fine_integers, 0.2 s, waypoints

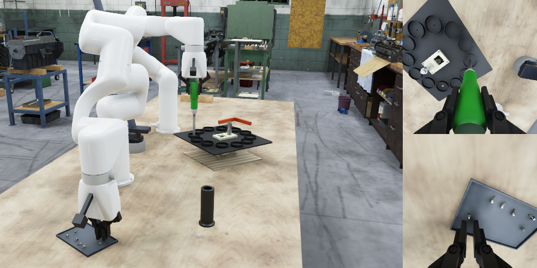R 191 -721 39, 0 5 -100, -100 8 0, 10. L 271 -1 293, 1 -1 -100, -98 -18 -1, 34. Camera 630 -1581 596, -19 94 -29, 98 21 2
19055,-72114,3921,-21040,22835,582,997,27140,-122,29307,24078,-20158,308,3438

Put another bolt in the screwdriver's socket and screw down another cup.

19055,-72119,3924,-21040,22835,581,973,27041,-110,29018,24062,-20137,312,0
